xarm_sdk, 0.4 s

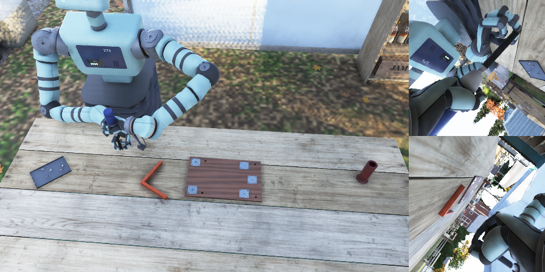R 457 127 881, 97 14 -18, -12 99 10, 0, tips 15 34 90, 16 43 91, 5 36 58. L 476 77 1025, 43 -90 -9, 90 42 11, 0, tips 31 -55 86, 16 -29 60, 5 -28 60. Base. Camera 1201 517 1905, -63 -5 -77, -7 100 0
right.set_servo_cartesian([457.1, 126.6, 881.2, 151.9, 78.3, 159.5])
right.set_gripper_position(0)
right.move_thumb(14.6, 33.7, 90.5)
right.move_index(16.0, 43.1, 91.4)
right.move_middle(5.3, 36.3, 58.4)
left.set_servo_cartesian([475.7, 76.8, 1025.2, 128.2, 81.7, 63.5])
left.set_gripper_position(0)
left.move_thumb(30.6, -54.8, 85.8)
left.move_index(16.5, -29.4, 60.3)
left.move_middle(4.9, -28.4, 60.0)
base.move(0.0, 0.0, 0.0)

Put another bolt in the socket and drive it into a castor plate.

right.set_servo_cartesian([457.7, 124.6, 881.9, 151.9, 78.3, 159.5])
right.move_thumb(15.0, 35.0, 89.7)
right.move_index(16.0, 41.2, 90.4)
right.move_middle(5.2, 36.5, 58.4)
left.set_servo_cartesian([475.7, 76.7, 1025.6, 129.3, 81.6, 64.6])
left.move_thumb(28.7, -63.6, 80.1)
left.move_index(17.5, -36.3, 43.2)
left.move_middle(3.9, -37.4, 47.0)
